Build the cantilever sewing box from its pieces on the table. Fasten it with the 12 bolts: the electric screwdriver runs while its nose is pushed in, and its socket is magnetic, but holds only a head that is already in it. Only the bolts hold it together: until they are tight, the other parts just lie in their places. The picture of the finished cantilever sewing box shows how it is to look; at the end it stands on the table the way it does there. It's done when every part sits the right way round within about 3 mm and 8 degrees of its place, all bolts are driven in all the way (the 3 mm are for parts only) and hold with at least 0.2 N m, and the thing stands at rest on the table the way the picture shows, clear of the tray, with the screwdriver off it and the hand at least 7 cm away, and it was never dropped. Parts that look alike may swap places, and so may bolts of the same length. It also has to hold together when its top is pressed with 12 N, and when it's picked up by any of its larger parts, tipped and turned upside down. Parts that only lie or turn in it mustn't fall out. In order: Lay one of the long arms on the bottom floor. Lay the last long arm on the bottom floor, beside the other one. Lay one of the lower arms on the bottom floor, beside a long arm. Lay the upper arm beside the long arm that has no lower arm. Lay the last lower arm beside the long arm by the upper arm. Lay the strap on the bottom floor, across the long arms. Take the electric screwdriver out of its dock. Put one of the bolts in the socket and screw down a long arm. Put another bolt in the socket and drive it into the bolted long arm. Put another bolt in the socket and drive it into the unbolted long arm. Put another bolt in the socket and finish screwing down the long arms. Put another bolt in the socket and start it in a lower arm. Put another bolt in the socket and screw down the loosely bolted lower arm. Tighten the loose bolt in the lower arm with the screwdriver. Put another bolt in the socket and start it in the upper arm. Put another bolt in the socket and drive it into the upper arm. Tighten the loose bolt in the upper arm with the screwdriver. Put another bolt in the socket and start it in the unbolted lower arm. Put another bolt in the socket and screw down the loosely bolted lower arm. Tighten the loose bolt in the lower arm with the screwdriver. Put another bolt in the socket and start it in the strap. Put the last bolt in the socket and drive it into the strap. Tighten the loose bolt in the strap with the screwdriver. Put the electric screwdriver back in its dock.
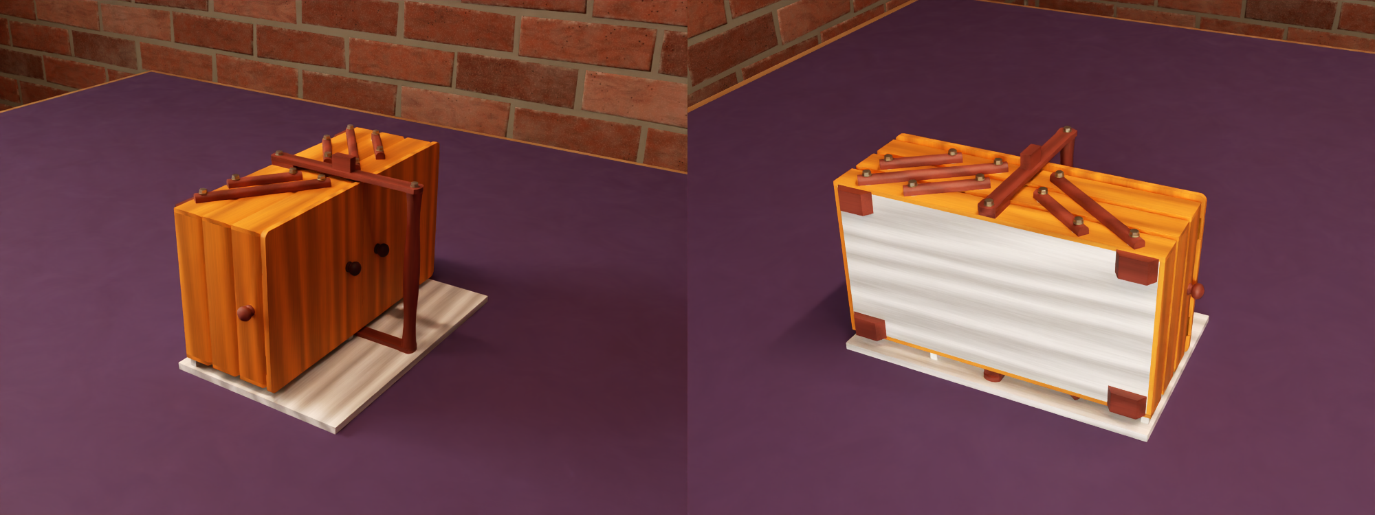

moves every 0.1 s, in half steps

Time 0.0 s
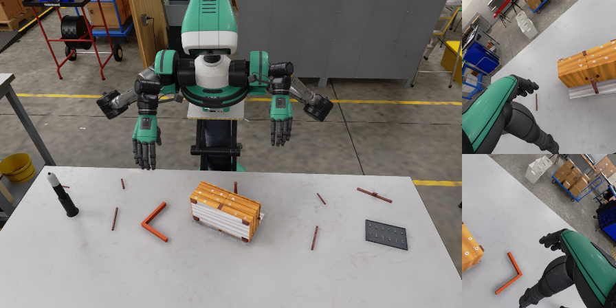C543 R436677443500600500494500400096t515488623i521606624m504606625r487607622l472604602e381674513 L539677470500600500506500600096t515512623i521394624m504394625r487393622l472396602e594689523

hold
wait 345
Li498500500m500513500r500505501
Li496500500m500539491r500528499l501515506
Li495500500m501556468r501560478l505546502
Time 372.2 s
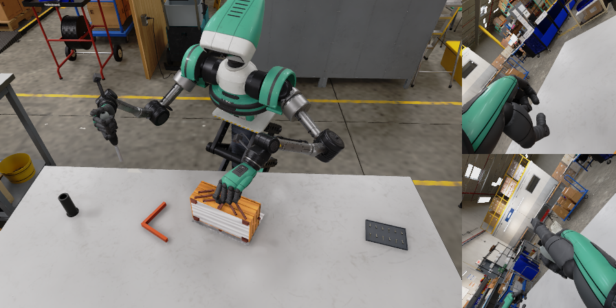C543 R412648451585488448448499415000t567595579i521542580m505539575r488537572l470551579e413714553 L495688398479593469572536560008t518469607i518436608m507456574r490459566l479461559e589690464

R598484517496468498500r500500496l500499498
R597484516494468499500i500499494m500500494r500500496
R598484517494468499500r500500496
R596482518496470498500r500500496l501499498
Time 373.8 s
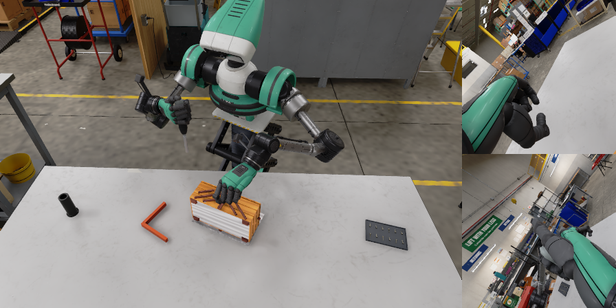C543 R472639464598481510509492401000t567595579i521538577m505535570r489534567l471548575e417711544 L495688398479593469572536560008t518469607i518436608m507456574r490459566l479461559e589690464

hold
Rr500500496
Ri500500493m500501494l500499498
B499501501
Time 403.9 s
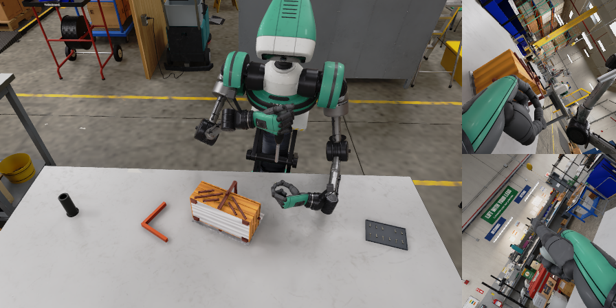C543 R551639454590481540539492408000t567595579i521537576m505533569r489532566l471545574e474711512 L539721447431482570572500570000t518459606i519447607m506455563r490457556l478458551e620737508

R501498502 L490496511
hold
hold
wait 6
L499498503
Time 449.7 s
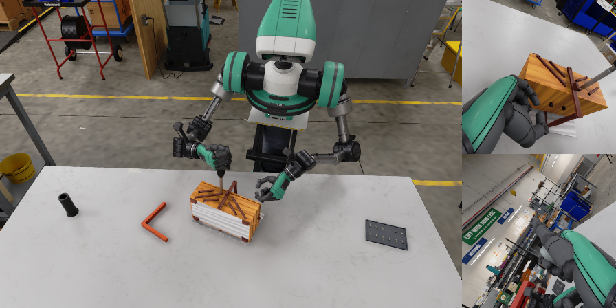C543 R504669440597482516515493401000t567595579i521535574m505532565r489531563l472543572e464721530 L522726442418551527517476596004t518467607i518439607m506457574r490460566l479461560e628732501

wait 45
R500504500
R501508502
R501510502
R500510500
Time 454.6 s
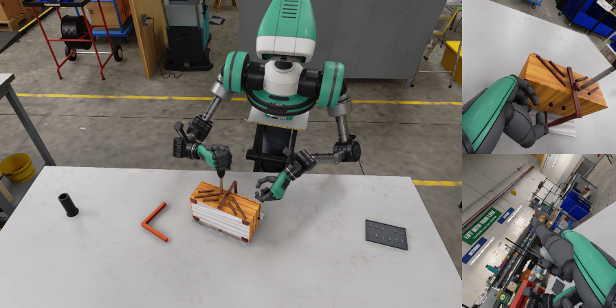C543 R504669440597482516515493401000t567595579i521535574m505532565r489531563l472543572e464721531 L522726442418551527517477596004t518467607i518439607m506457574r490460566l479461560e628732501

hold
hold
hold
hold
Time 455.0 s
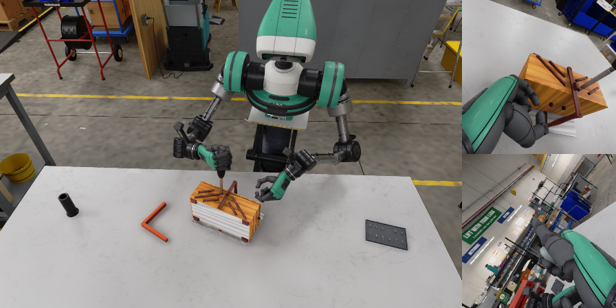C543 R505670441597483516515493401000t567595579i521535574m505532565r489531563l472543572e464721531 L522726442418551527517477596004t518467607i518439607m506457574r490460566l479461560e628732501

R499508498
hold
hold
hold
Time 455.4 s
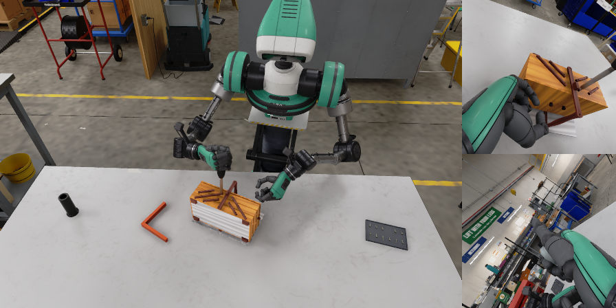C543 R505670441597483516515493401000t567595579i521535574m505532565r489531563l472543572e464721531 L522726442418551527517477596004t518467607i518439607m506457574r490460566l479461560e628732501

hold
hold
hold
hold
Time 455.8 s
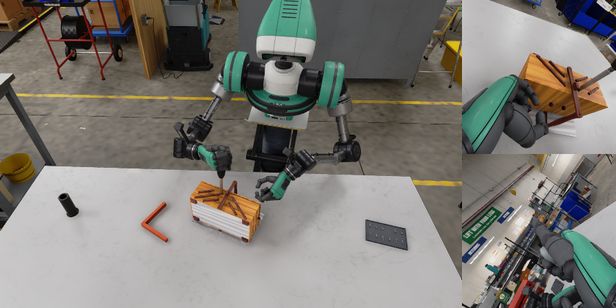C543 R505670441597483516515493401000t567595579i521535574m505532565r489531563l472543572e464721531 L522726442418551527517477596004t518467607i518439607m506457574r490460566l479461560e628732501

hold
hold
Rm500502494
hold
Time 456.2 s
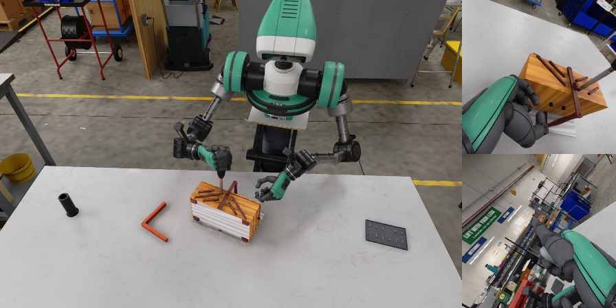C543 R505670440597483516515493401000t567595579i521535574m505532565r489531563l472543572e464721531 L522726442418551527517477596004t518467607i518439607m506457574r490460566l479461560e628732501

hold
hold
hold
hold
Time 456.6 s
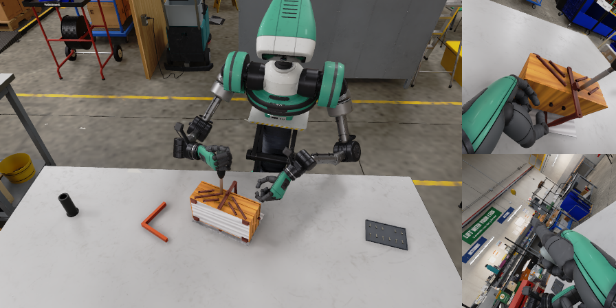C543 R505670440597483516515493401000t567595579i521535574m505532565r489531563l472543572e464721531 L522726442418551527517477596004t518467607i518439607m506457574r490460566l479461560e628732501

hold
hold
hold
hold
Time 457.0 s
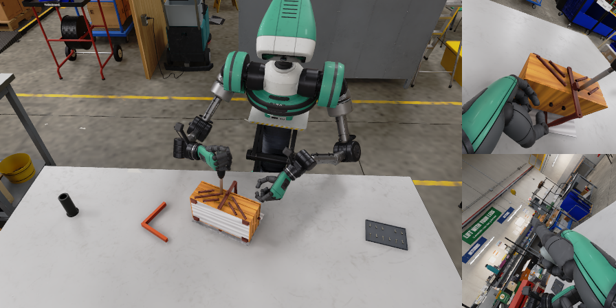C543 R505670440597483516515493401000t567595579i521535574m505532565r489531563l472543572e464722531 L522726442418551527517477596004t518467607i518439607m506457574r490460566l479461560e628732501

hold
hold
hold
hold
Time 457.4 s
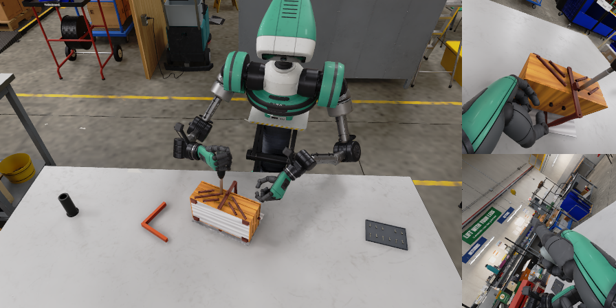C543 R505670440597483516515493401000t567595579i521535574m505532565r489531563l472543572e464722531 L522726442418551527517476596004t518467607i518439607m506457574r490460566l479461560e628732501

hold
hold
hold
hold
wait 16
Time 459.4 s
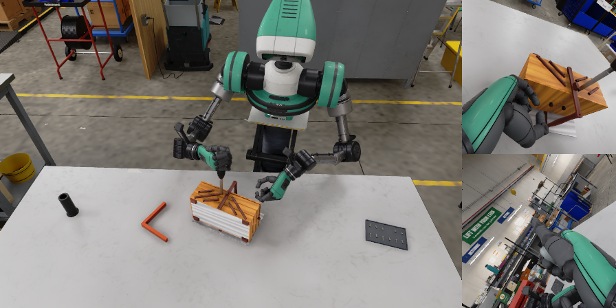C543 R505670440597483516515493401000t567595579i521535574m505532565r489531563l472543572e464722531 L522726442418551527517477596004t518467607i518439607m506457574r490460566l479461560e628732501

hold
hold
hold
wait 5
R499506498
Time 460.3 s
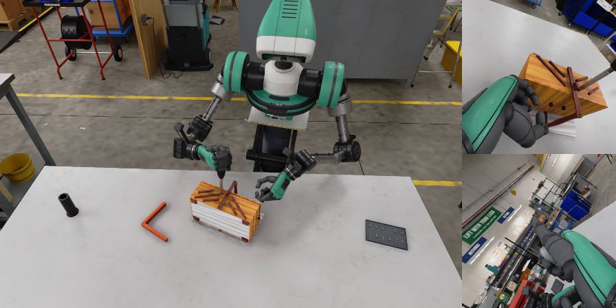C543 R505670440597483516515493401000t567595579i521535574m505532565r489531563l472543572e464722531 L522726442418551527517476596004t518467607i518439607m506457574r490460566l479461560e628732501

R499508498
hold
R499508498
hold
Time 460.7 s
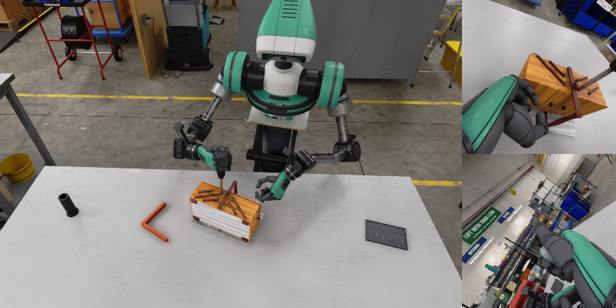C543 R505671440597483516515493401000t567595579i521535574m505532565r489531563l472543572e464722531 L522726442418551527517477596004t518467607i518439607m506457574r490460566l479461560e628732501

hold
hold
R499506498
hold
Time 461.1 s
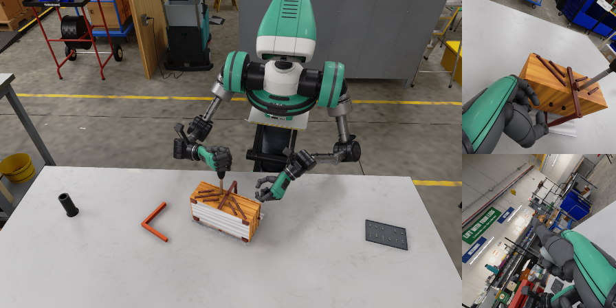C543 R505671440597483516515493401000t567595579i521535574m505532565r489531563l472543572e464722531 L522726442418551527517477596004t518467607i518439607m506457574r490460566l479461560e628732501

hold
R499506498
Ri500501493m500502494r500501496l500500497
R499508498
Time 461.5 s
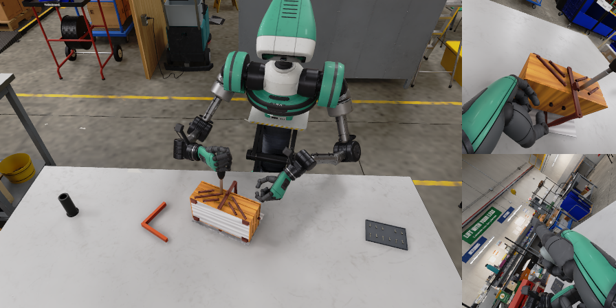C543 R505671440597483516515493401000t567595579i521535573m505531564r489531562l472542572e464722531 L522726442418551527517477596004t518467607i518439607m506457574r490460566l479461560e628732501

hold
Rl500500497
hold
Rm500502494
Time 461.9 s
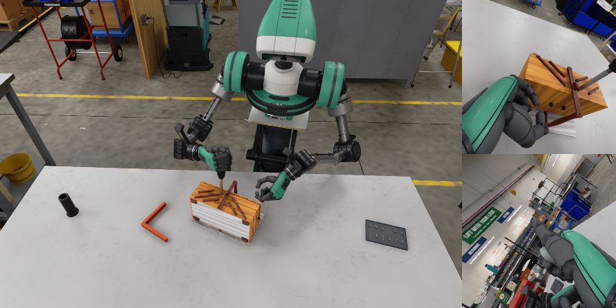C543 R505671440597483516515492401000t567595579i521535573m505531564r489531562l472542572e464722531 L522726442418551527517477596004t518467607i518439607m506457574r490460566l479461560e628732501

Rl500500497
hold
hold
hold
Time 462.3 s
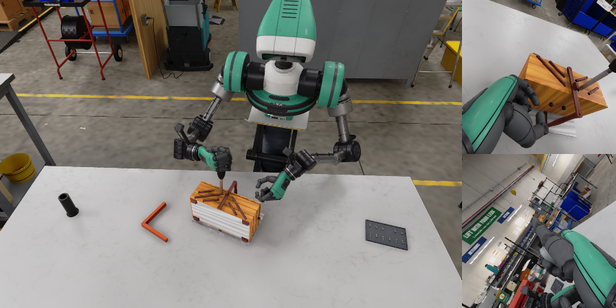C543 R505671440597483516515492401000t567595579i521535573m505531564r489530562l472542572e464722531 L522726442418551527517477596004t518467607i518439607m506457574r490460566l479461560e628732501

Rr499501496
hold
hold
Rl500500497
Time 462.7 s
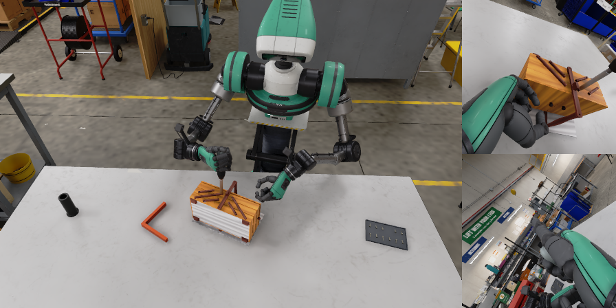C543 R505671440597483516515492401000t567595579i521535573m505531564r489530562l472542572e464722531 L522726442418551527517477596004t518467607i518439607m506457574r490460566l479461560e628732501

hold
hold
hold
hold
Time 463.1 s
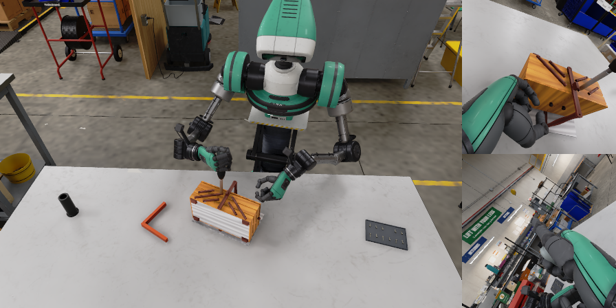C543 R505671440597483516515492401000t567595579i521535573m505531564r489530562l472542572e464722531 L522726442418551527517477596004t518467607i518439607m506457574r490460566l479461560e628732501

hold
hold
hold
hold
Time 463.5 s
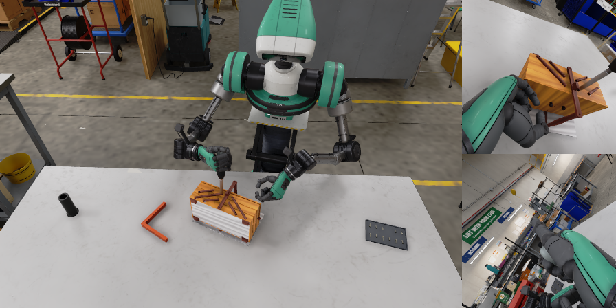C543 R505671440597483516515492401000t567595579i521535573m505531564r489530562l472542572e464722531 L522726442418551527517477596004t518467607i518439607m506457574r490460566l479461560e628732501

hold
hold
hold
hold
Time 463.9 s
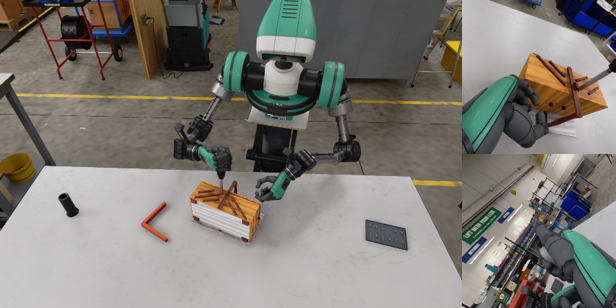C543 R505671440597483516515492401000t567595579i521535573m505531564r489530562l472542572e464722531 L522726442418551527517477596004t518467607i518439607m506457574r490460566l479461560e628732501

hold
hold
hold
hold
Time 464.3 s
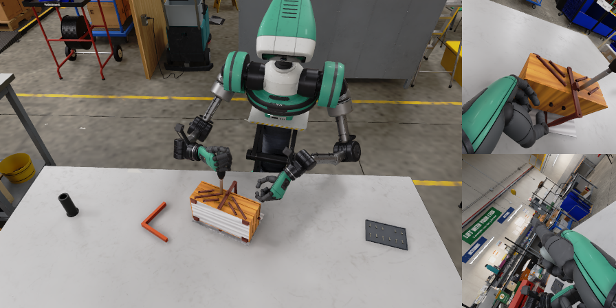C543 R505671440597483516515492401000t567595579i521535573m505531564r489530562l472542572e464722531 L522726442418551527517477596004t518467607i518439607m506457574r490460566l479461560e628732501

hold
hold
hold
hold
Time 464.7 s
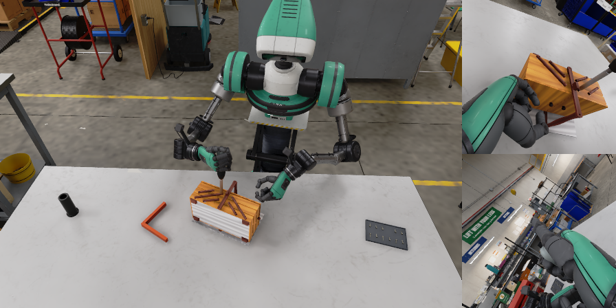C543 R505671440597483516515492401000t567595579i521535573m505531564r489530562l472542572e464722531 L522726442418551527517477596004t518467607i518439607m506457574r490460566l479461560e628732501

hold
hold
hold
hold
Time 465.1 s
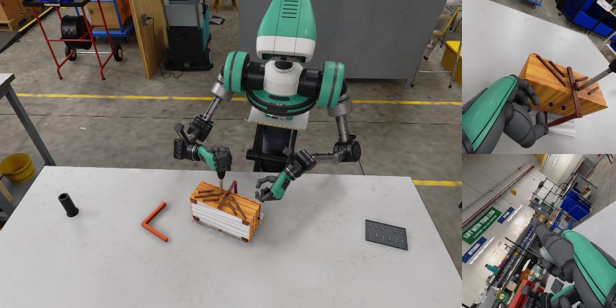C543 R505671440597483516515492401000t567595579i521535573m505531564r489530562l472542572e464722531 L522726442418551527517477596004t518467607i518439607m506457574r490460566l479461560e628732501

hold
hold
hold
hold
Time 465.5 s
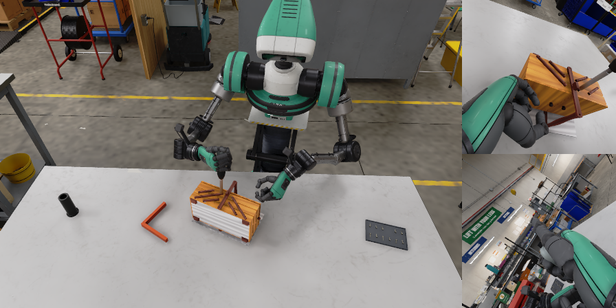C543 R505671440597483516515492401000t567595579i521535573m505531564r489530562l472542572e464722531 L522726442418551527517477596004t518467607i518439607m506457574r490460566l479461560e628732501

hold
hold
hold
hold
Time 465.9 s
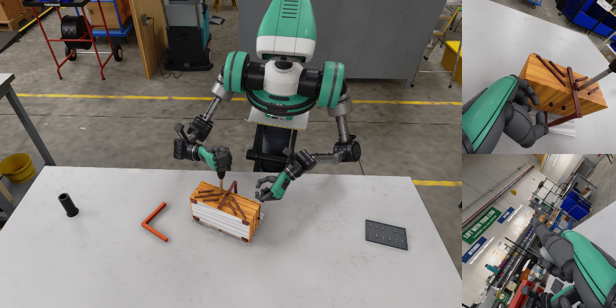C543 R505671440597483516515492401000t567595579i521535573m505531564r489530562l472542572e464722531 L522726442418551527517477596004t518467607i518439607m506457574r490460566l479461560e628732501

hold
hold
hold
hold
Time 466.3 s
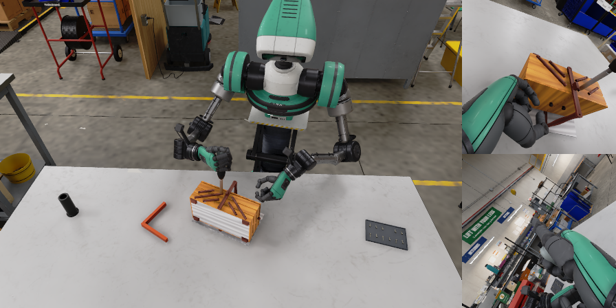C543 R505671440597483516515492401000t567595579i521535573m505531564r489530562l472542572e464722531 L522726442418551527517477596004t518467607i518439607m506457574r490460566l479461560e628732501

hold
hold
hold
hold
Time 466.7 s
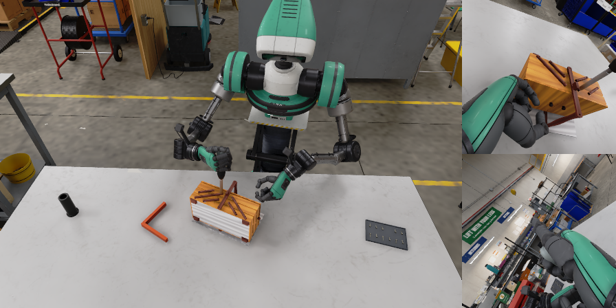C543 R505671440597483516515492401000t567595579i521535573m505531564r489530562l472542572e464722531 L522726442418551527517477596004t518467607i518439607m506457574r490460566l479461560e628732501

hold
hold
hold
hold
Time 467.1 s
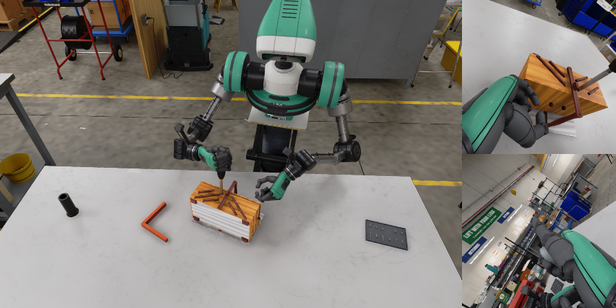C543 R505671440597483516515492401000t567595579i521535573m505531564r489530562l472542572e464722531 L522726442418551527517477596004t518467607i518439607m506457574r490460566l479461560e628732501

hold
hold
hold
hold
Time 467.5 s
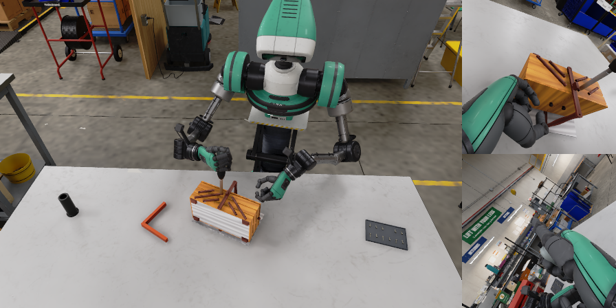C543 R505671440597483516515492401000t567595579i521535573m505531564r489530562l472542572e464722531 L522726442418551527517477596004t518467607i518439607m506457574r490460566l479461560e628732501

hold
hold
hold
hold
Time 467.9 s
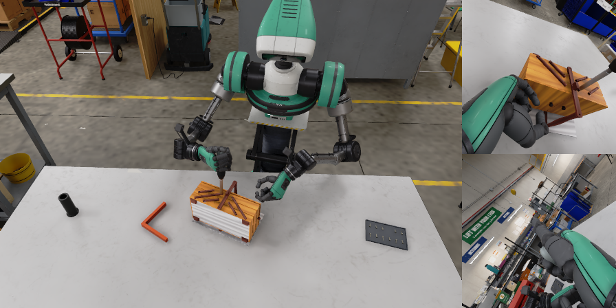C543 R505671440597483516515492401000t567595579i521535573m505531564r489530562l472542572e464722531 L522726442418551527517477596004t518467607i518439607m506457574r490460566l479461560e628732501

hold
hold
hold
hold
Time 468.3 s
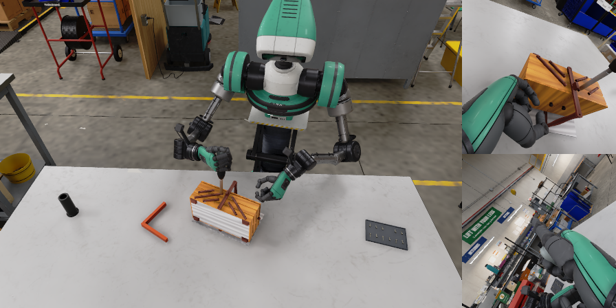C543 R505671440597483516515492401000t567595579i521535573m505531564r489530562l472542572e464722531 L522726442418551527517477596004t518467607i518439607m506457574r490460566l479461560e628732501

hold
hold
hold
hold
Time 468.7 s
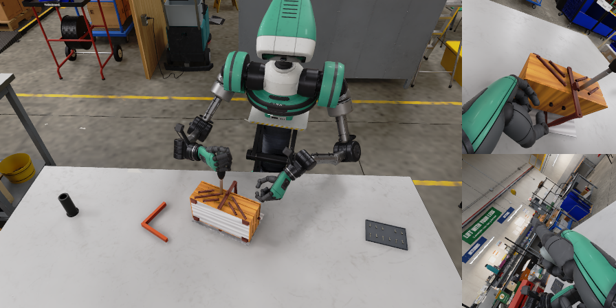C543 R505671440597483516515492401000t567595579i521535573m505531564r489530562l472542572e464722531 L522726442418551527517477596004t518467607i518439607m506457574r490460566l479461560e628732501

hold
hold
hold
hold
